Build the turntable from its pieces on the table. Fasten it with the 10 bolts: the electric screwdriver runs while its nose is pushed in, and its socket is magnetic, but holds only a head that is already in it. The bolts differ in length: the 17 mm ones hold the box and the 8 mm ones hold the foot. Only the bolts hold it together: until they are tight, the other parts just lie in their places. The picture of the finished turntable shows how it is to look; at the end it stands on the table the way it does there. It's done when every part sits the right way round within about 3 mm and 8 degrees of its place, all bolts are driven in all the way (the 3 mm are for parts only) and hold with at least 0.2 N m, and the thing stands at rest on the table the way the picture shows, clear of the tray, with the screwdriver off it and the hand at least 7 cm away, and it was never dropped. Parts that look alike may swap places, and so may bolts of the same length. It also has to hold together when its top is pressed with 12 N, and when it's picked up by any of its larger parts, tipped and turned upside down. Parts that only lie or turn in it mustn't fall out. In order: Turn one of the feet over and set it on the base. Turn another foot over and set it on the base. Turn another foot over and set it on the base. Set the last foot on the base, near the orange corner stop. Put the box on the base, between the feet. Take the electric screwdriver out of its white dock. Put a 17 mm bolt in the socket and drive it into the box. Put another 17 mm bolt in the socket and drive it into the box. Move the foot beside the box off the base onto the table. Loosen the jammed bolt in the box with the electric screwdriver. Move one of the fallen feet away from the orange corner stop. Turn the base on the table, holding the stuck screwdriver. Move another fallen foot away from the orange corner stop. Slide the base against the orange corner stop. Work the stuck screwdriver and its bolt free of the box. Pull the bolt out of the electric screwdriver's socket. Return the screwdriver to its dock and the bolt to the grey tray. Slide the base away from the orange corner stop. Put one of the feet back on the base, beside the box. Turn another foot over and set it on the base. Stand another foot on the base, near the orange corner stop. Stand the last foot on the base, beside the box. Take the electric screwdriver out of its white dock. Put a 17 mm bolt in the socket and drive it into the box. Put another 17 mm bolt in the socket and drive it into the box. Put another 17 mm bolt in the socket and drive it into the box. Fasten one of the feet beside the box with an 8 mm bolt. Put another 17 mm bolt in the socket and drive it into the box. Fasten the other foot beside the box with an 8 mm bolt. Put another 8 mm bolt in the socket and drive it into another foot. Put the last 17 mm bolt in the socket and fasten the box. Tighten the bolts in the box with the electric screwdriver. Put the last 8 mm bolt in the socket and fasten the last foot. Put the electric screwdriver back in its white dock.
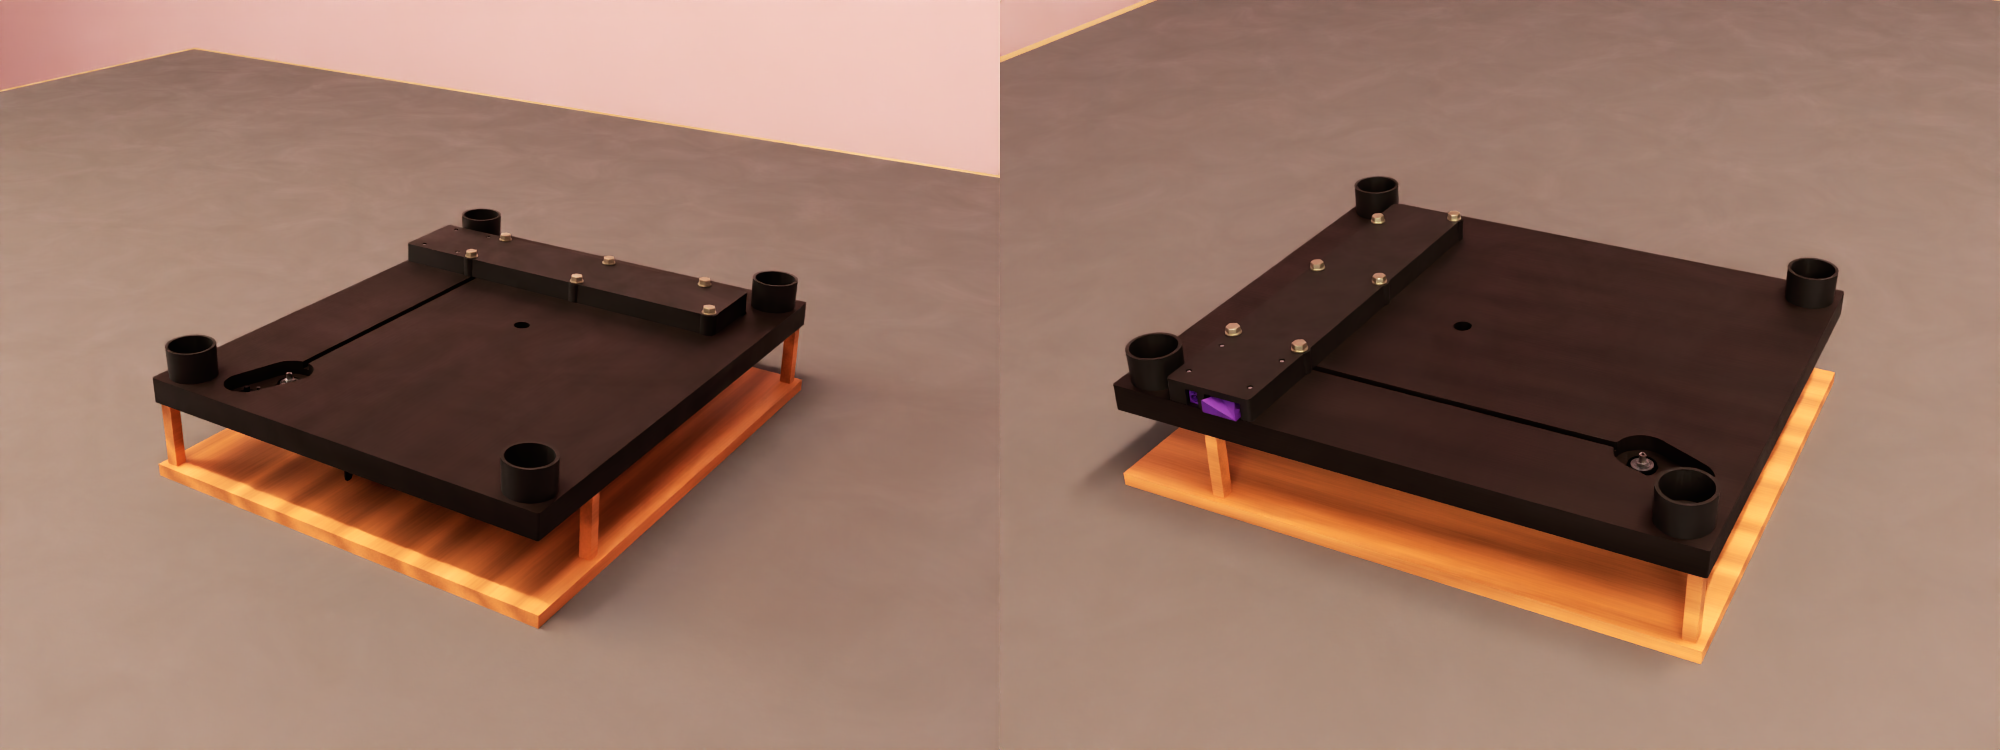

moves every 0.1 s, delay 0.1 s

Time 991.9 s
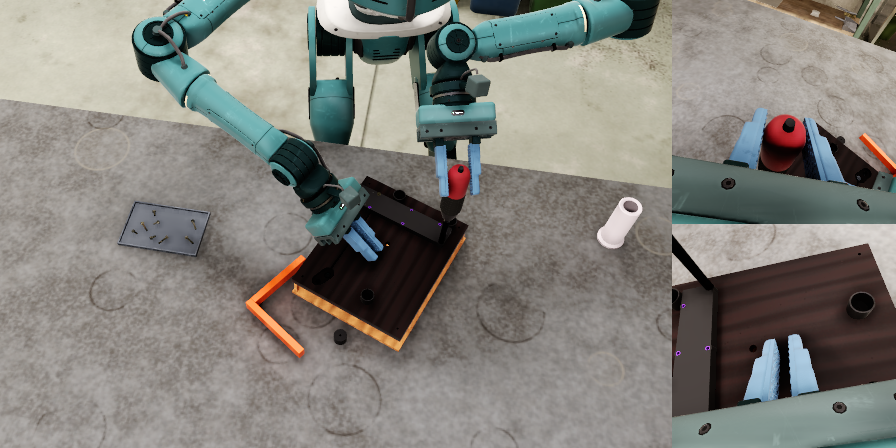C557 R519753398561570463450497413011e429700464 L548705393504552415400503497034e615678464

hold
hold
hold
hold
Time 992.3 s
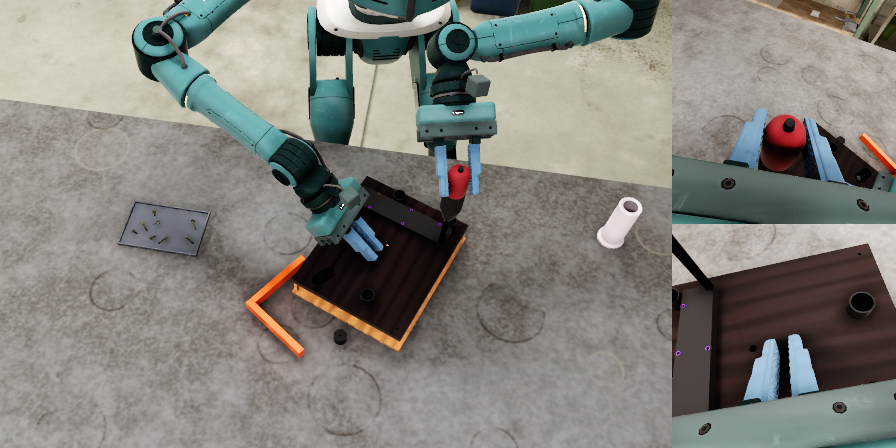C557 R519753398561570463450497413011e429700464 L548705393504552415400503497034e615678464

hold
hold
hold
hold
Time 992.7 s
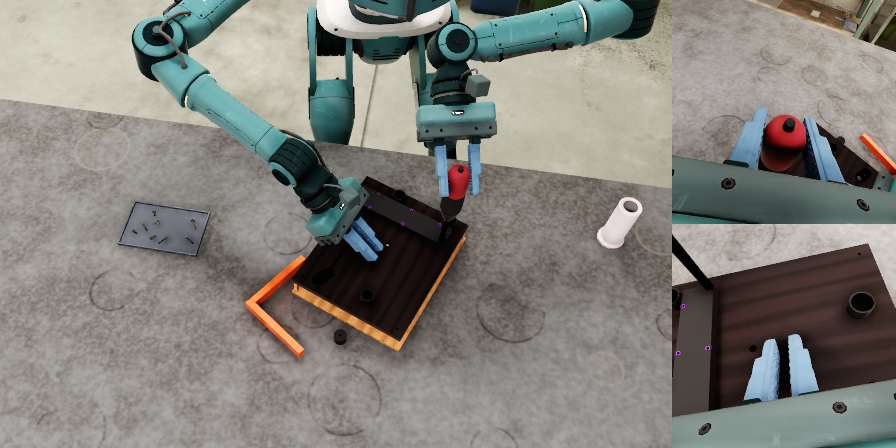C557 R519753398561570463450497413011e429700464 L548705393504552415400503497034e615678464

hold
hold
hold
hold
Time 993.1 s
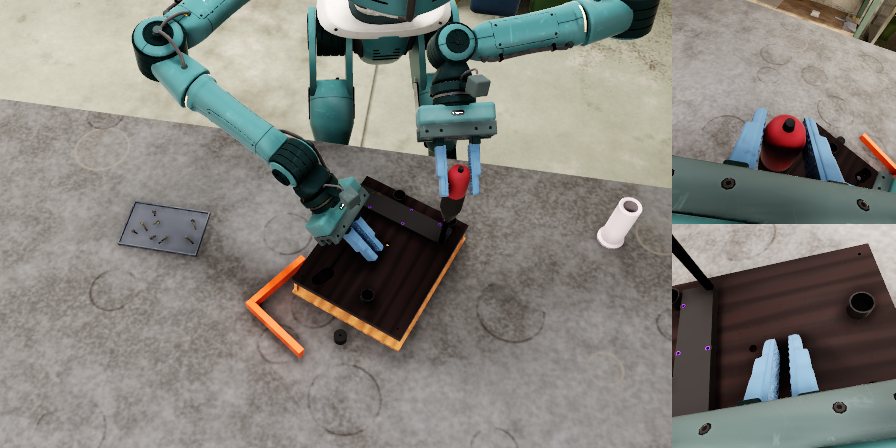C557 R519753398561570463450497413011e429700464 L548705393504552415400503497034e615678464

hold
hold
hold
L500504498
